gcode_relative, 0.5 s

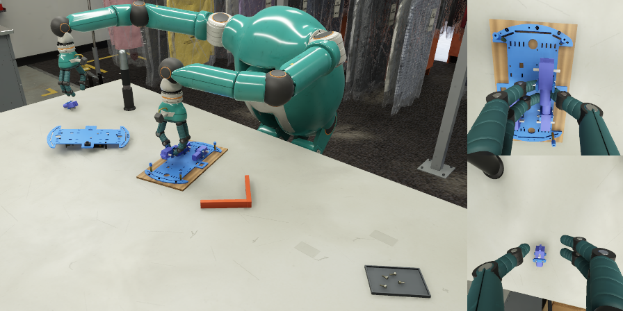R 548 -563 95, -3 4 -100, 94 35 -1, 47, tips 0 -33 145, 12 32 147, -12 32 147. L 567 22 56, 10 3 -99, 28 -96 0, 11, tips 0 14 144, 12 -18 146, -12 -12 147. Base. Camera 1278 932 651, -64 -60 -48, -68 73 0

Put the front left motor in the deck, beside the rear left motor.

T1 G91 G1 X-1.0 Y-42.0 Z-25.6 A-2.2 B-1.3 C-5.9 S47.3
T2 G91 G1 X1.1 Y0.0 Z-0.1 A0.0 B0.0 C0.0 S0.0
T2 M100 (middle) 0.0 1.4 -0.6
